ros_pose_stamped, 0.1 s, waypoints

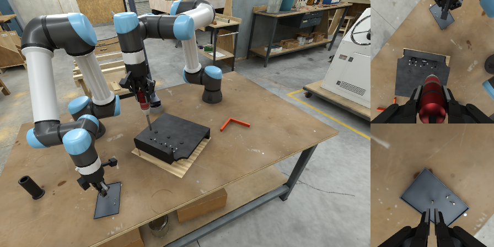R 551 -387 61, 2 -4 -100, 87 50 0, 8. L 394 -124 344, 0 0 -100, -72 -69 0, 37. Camera 1076 -218 724, -72 29 -63, 41 91 -5
right_pose: {position: {x: 0.5508, y: -0.3868, z: 0.0605}, orientation: {x: 0.501, y: 0.865, z: -0.013, w: 0.021}}
right_gripper: {position: 0.0080}
left_pose: {position: {x: 0.3942, y: -0.1241, z: 0.3436}, orientation: {x: 0.920, y: -0.393, z: 0.002, w: 0.001}}
left_gripper: {position: 0.0370}

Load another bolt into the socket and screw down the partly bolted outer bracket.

right_pose: {position: {x: 0.5505, y: -0.3864, z: 0.0521}, orientation: {x: 0.500, y: 0.865, z: -0.025, w: 0.039}}
right_gripper: {position: 0.0090}
left_pose: {position: {x: 0.3949, y: -0.1246, z: 0.3448}, orientation: {x: 0.921, y: -0.389, z: 0.001, w: 0.000}}
left_gripper: {position: 0.0271}
